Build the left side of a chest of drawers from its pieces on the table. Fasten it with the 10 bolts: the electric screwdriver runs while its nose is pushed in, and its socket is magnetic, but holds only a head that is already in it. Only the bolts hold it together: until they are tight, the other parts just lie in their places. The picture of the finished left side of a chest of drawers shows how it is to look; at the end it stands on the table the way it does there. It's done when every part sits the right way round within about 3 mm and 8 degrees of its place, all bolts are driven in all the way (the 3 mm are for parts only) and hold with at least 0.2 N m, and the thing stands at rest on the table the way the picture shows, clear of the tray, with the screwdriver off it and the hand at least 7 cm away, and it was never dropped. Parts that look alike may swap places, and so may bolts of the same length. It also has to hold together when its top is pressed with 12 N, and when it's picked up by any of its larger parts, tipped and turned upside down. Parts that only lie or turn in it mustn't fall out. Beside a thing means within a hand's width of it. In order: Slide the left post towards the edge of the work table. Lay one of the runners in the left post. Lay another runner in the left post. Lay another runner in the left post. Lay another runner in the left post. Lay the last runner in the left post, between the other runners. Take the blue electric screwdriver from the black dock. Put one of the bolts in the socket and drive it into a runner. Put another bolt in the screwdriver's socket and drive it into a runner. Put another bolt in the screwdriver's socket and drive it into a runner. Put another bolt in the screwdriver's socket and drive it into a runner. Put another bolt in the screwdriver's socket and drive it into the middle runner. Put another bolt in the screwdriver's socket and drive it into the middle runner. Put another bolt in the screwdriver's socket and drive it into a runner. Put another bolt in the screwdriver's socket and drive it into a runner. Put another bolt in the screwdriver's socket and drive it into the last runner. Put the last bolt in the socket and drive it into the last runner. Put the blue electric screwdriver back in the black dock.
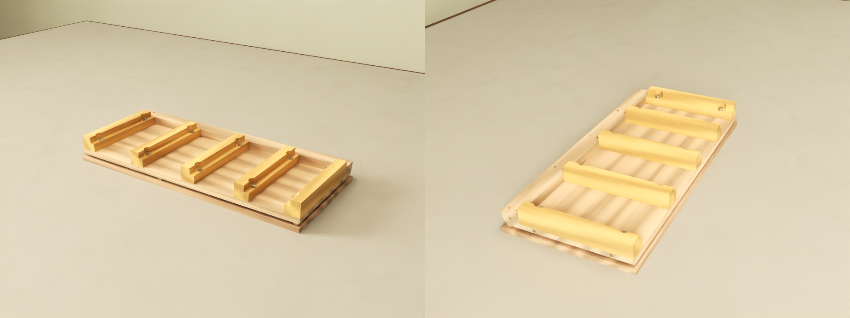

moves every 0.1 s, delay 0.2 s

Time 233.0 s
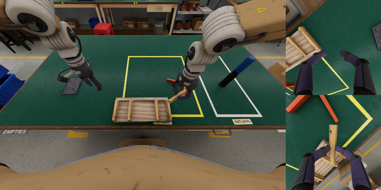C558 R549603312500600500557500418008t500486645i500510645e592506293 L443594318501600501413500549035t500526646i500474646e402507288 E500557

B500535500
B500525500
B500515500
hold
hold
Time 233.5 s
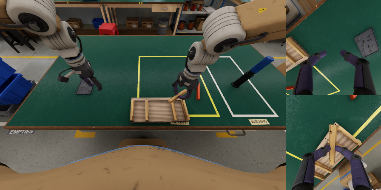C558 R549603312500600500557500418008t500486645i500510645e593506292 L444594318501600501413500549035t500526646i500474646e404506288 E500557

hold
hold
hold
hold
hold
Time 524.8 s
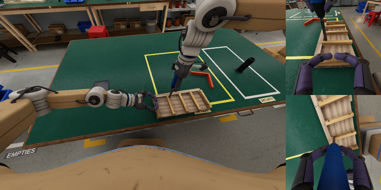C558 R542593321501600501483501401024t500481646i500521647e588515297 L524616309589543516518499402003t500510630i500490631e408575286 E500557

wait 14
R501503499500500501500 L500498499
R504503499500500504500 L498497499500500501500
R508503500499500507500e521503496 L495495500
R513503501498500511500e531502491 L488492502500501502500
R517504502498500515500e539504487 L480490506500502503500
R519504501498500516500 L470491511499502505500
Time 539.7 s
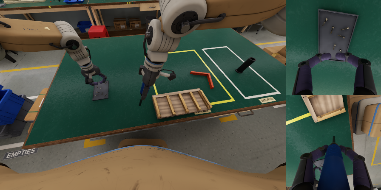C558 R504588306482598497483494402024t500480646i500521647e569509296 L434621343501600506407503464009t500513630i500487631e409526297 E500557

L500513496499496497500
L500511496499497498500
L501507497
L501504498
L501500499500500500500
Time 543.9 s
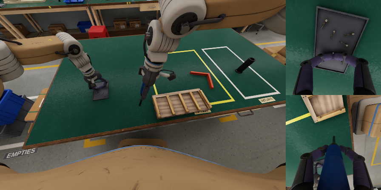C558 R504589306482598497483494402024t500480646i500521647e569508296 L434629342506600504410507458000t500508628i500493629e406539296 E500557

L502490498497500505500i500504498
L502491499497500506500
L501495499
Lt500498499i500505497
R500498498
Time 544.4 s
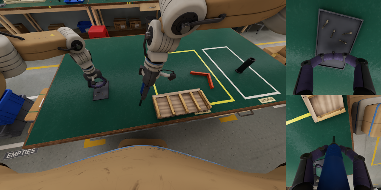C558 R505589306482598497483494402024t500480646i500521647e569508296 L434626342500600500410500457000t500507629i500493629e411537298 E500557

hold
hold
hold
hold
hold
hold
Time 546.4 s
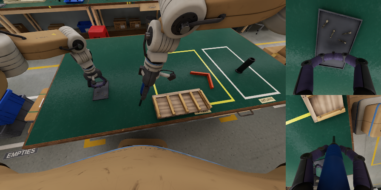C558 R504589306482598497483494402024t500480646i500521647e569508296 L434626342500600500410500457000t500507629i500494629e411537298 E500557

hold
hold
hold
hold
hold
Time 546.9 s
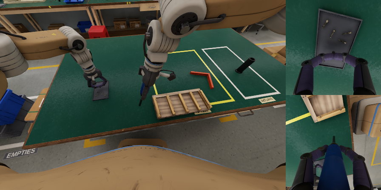C558 R504589306482598497483494402024t500480646i500521647e569508296 L434626342500600500410500457000t500507629i500495629e411537298 E500557

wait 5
L501498498
R501497499 L503498495500498500500
L507498492500495500500e500496500
R502496499e500500500 L512498486500491500500
R502496499501500500500 L516496482500488500500
R501496499 L520496479501485500500e500495499
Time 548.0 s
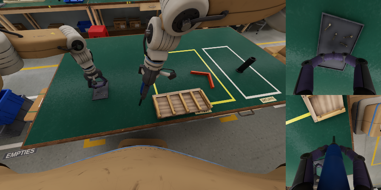C558 R505587306482598497483494402024t500480646i500521647e570507295 L437625338500600500413500451000t500507629i500495629e410534297 E500557

L521500475500483500500e501496500
R501497499 L523498475500483500500t500498499
R502498499 L523498474499482500500e505500502
L522497476500482500500e507494502
Re501501500 L523497474500482500500
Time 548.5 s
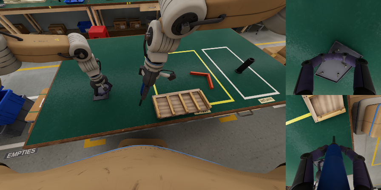C558 R505588307482598498483495402024t500480646i500521647e569508296 L448626327499600501432500427000t500507629i500495629e409533297 E500557

L523497473499482500500
L524497475499482499500
L522500475499483499500e509513503
L523498477500483498500
L520499480500485496500
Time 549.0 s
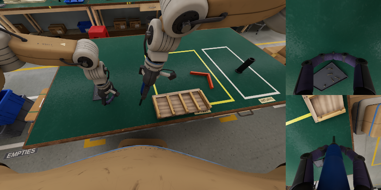C558 R505589307482598498483495402024t500480646i500521647e569508296 L460626314499600500460500408000t500507629i500495629e414534299 E500557

L518500483500487494500
L515499490501491490500
L513499494502494487500
L512499496501495485500
L512500497501495485500
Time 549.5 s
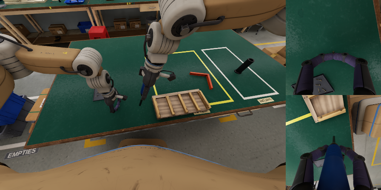C558 R505590307482598498483495402024t500480646i500521647e569509296 L470627307514599503481505402000t500507629i500495629e410540298 E500557

L512500498502495485500
L511499498501496484500
L512499498501496484500
L512500498501496484500
L512500498501496484500e479516485
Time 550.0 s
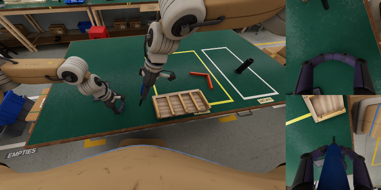C558 R505590307482598498483495402024t500480646i500521647e570509296 L477627307541591507492511401000t500507629i500495629e397549291 E500557

L511500498500496484500
L512500498500496484500
L512499498500496484500
L511501497500497484500
R501498499 L512501497500497484500
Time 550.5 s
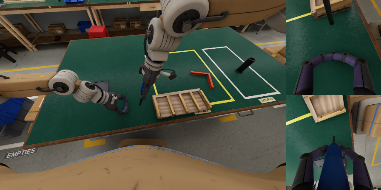C558 R505588307482598498483495402024t500480646i500521647e570508296 L484625306564576511503512401000t500507629i500495629e388556282 E500557

L512500498500497484500
L512501498499497484500
L512501497499497484500
L512501497499497483500
L512501498499498483500
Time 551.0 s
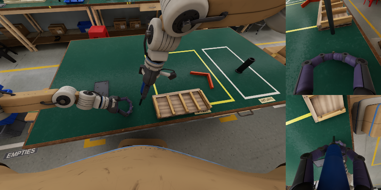C558 R505588307482598498483495402024t500480646i500521647e570508296 L490625306583554514511508401000t500507629i500495629e385566274 E500557

L513501498499498484500
L513501498499498485500
L512502498499498486500
L510501498499498488500
L509501498499499491500
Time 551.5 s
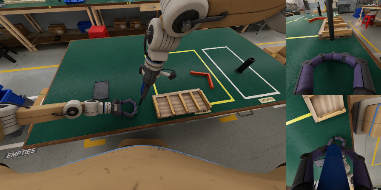C558 R505588307482598498483495402024t500480646i500521647e570508296 L497626305594529516516502401000t500507629i500495629e388577268 E500557

L506502498500500495500
L504501499
L503501499
Le502499504
hold
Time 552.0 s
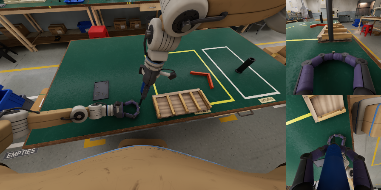C558 R505588307482598498483495402024t500480646i500521647e570508296 L499627305597520517517500401000t500507629i500495629e391582267 E500557

hold
hold
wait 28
R502499498
R502502497
R502507497
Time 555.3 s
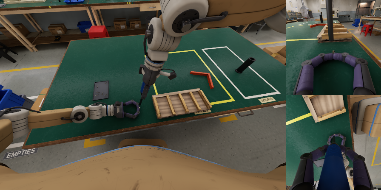C558 R505588307482598498483495402024t500480646i500521647e570508296 L499627305597520517517499401000t500507629i500495629e391581268 E500557

R501511497
R500510497
R500506498
R500502499
R500500499
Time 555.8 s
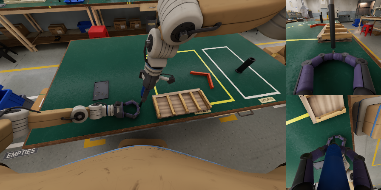C558 R505593306482598498483495402024t500480646i500521647e569511297 L499627305597520517517499401000t500507629i500495629e391581268 E500557

R501500498
hold
R501499499
R501499499
R501500498
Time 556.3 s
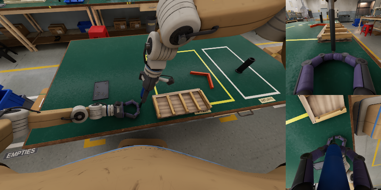C558 R505594306482598498483495402024t500480646i500521647e569512298 L499627305597520517517499401000t500507629i500495629e391581268 E500557

R500500498
R500500499
R500501499
R500503498
R500504498
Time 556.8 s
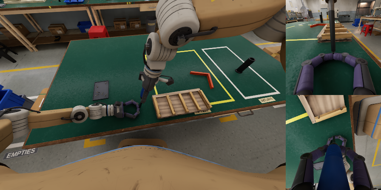C558 R504595306482598498483495402024t500480646i500521647e569512298 L499627305597520517517499401000t500507629i500495629e391581268 E500557

R500505499
R500505499
Rt500526487 L501498500
R501503499500500500500 Lt500498500
hold
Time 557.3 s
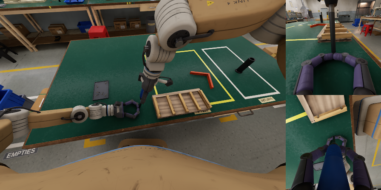C558 R504596306482598498483495402024t500480646i500521647e568513298 L499627305597520517517499401000t500507629i500494629e391581268 E500557

hold
R501500498
R502497499 Lt500498499
R503494499
R503491499
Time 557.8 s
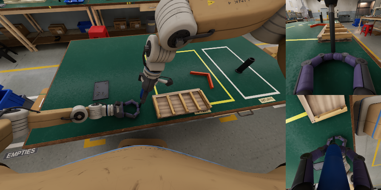C558 R504595306482598498483495402024t500480646i500521647e569513298 L499627305597520517517499401000t500507629i500494630e391581268 E500557

R503488499 Li500505497
R503486498
R502485498 Lt500497498
R500485499 Lt500498499i500503498
R499488500 L501499499t500497499i500504498
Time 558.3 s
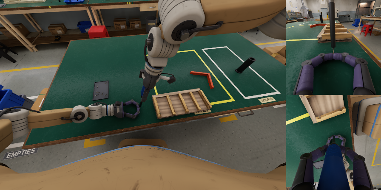C558 R505590306482598498483495402024t500480646i500521647e570510297 L499627305597520517517499401000t500506629i500495630e391581268 E500557

hold
R502499499
R502500498
Li500505497
hold
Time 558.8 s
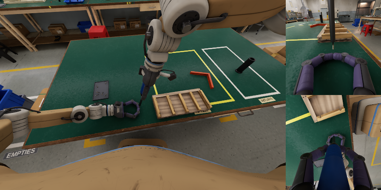C558 R505588306482598498483495402024t500480646i500521647e570508296 L499627305597520517517499401000t500506629i500495630e391581268 E500557

R501498499
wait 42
R502495498 L500497499
R504492498 Lt500498499i500504498
R511490497501500499500 L500496499
R519489496501500498500 L499495499t500497498i500505497
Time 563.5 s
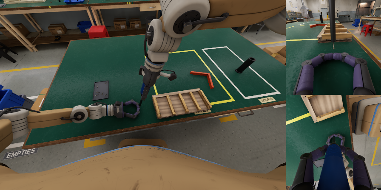C558 R505587306482598498483495402024t500480646i500521647e570508296 L499626305597520517517499402000t500506629i500495630e391581268 E500557

R530489494500500496500e519487494 L499493499t500499499i500503498
R540491492500500495500e524483490 L500491500t500502500i500499500
R546492490501500494500 L504487499t500504500i500496500
R548494490501500494500 L509484498t500504501i500495501
R547496491500500494500e528489488 L517482498500500501500
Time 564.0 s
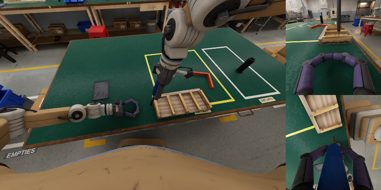C558 R523583303489599500483498401024t500480646i500521647e583501292 L499622305596520517517500401000t500508629i500494630e389579268 E500557

R546497491500500493500e525485485 L525480498499500503500
R538500492500500494500 L531482496499500507500
R530503494500500496500 L535486494499500510500
R519506496500500497500 L535492495498499511500
R510507497 L534497495498499511500e531496524
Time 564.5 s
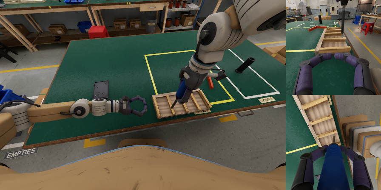C558 R544583299499600501483500402024t500480646i500521647e596497287 L513614304594529516517500402004t500510630i500490631e395578275 E500557

R504505498 L527501495498500509500
R500503499 L518503496499500507500
R499501499 L510503497
L503502498
L500501499
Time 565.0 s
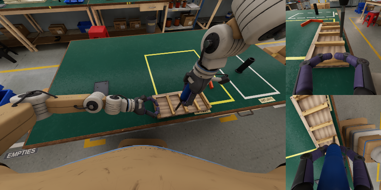C558 R547587299500600501483501401024t500480646i500521647e597499287 L525616302589542516518500402004t500510630i500490631e407578283 E500557

hold
hold
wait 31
R498498499
R497498500
R498498500
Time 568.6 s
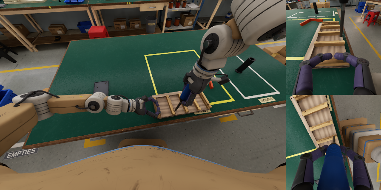C558 R547587299500600501483501402024t500480646i500521647e597499287 L526616302589543516518500402004t500510630i500490631e408578283 E500557

R500499499
R500500499
hold
R499500499
R499500499
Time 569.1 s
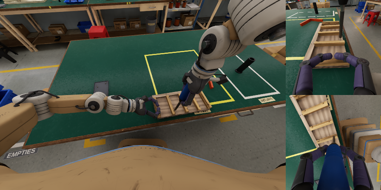C558 R546588299500600501483501402024t500480646i500521647e596500288 L526616302589543516518500402004t500510630i500490631e408578283 E500557

R500501499
R500501499
R500503499e498500500
R500504499 L500499499
R501503498
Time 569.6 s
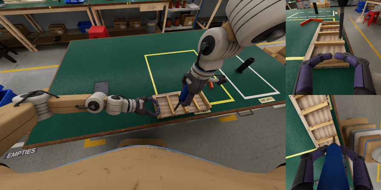C558 R546589299500600501483501402024t500480646i500521647e596500288 L526616302589543516518500402004t500510630i500490631e408578283 E500557

R501503498
hold
hold
hold
hold
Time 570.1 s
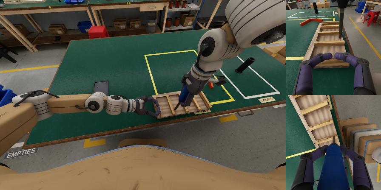C558 R546589299500600501483501401024t500480646i500521647e596500288 L526616302589543516518500402004t500510630i500490631e408578283 E500557

hold
hold
hold
hold
hold
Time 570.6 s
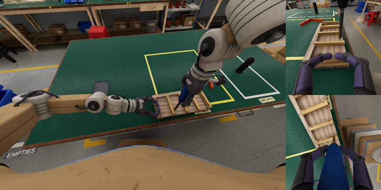C558 R546589299500600501483501401024t500480646i500521647e596500288 L526616302589543516518500402004t500510630i500490631e408578283 E500557

R500501498
R500498499
R500496499
R500496499
R500495499
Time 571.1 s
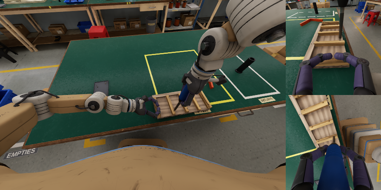C558 R546588299500600501483501401024t500480646i500521647e596499288 L526616302589543516518500402004t500510630i500490631e408578283 E500557

R500494499
hold
hold
R500497499
hold
hold
